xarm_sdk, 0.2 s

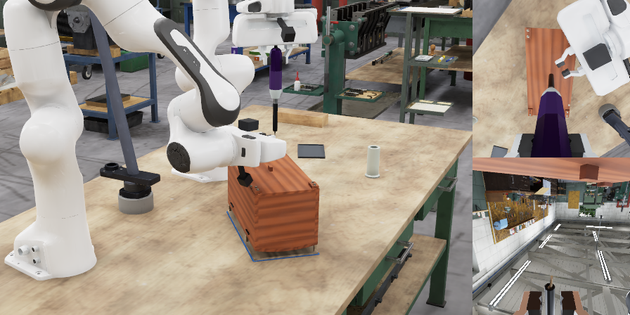R 431 -38 281, 26 96 -7, -97 26 0, 16. L 440 -3 467, 4 -4 -100, -72 -69 0, 28. Camera 1131 -1455 757, -46 83 -32, 88 48 -1
right.set_servo_cartesian([431.2, -37.7, 281.2, 175.7, 86.2, -109.3])
right.set_gripper_position(165)
left.set_servo_cartesian([439.8, -3.3, 467.2, -179.9, -3.2, -46.4])
left.set_gripper_position(294)

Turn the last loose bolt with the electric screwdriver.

right.set_servo_cartesian([431.1, -37.7, 281.3, 175.8, 86.2, -109.2])
left.set_servo_cartesian([439.7, -3.4, 468.1, -180.0, -3.2, -46.4])
left.set_gripper_position(1)
